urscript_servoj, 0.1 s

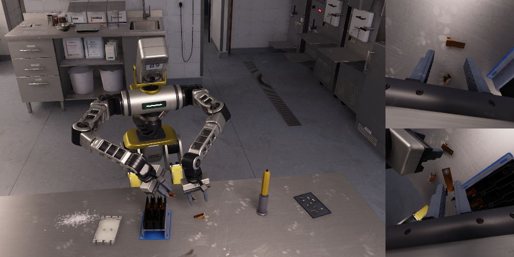R joints 94 26 -100 70 -53 65 -10, 536 -39 921, -7 56 -83, 69 -57 -45, 16. L joints 98 8 -118 60 -75 79 45, 548 92 854, -1 16 -99, -5 -99 -16, 52. Torso joints 356. Base. Camera 1674 -261 1864, -84 24 -49, 28 96 0
servoj([1.6395, 0.4553, -1.7502, 1.2145, -0.9325, 1.1321, -0.1826]) # right
rq_move(217) # right
servoj([1.7189, 0.1361, -2.0619, 1.0445, -1.3044, 1.3772, 0.7904]) # left
rq_move(133) # left
set_torso([0.356])
set_base([0.000, 0.000, 0.0000])

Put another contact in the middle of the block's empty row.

servoj([1.6819, 0.4568, -1.8254, 1.1986, -0.9520, 1.1233, 0.1283]) # right
rq_move(233) # right
servoj([1.6983, 0.1127, -2.0749, 1.0160, -1.3171, 1.3692, 0.8184]) # left
set_torso([0.361])
set_base([0.000, 0.000, -0.0004])
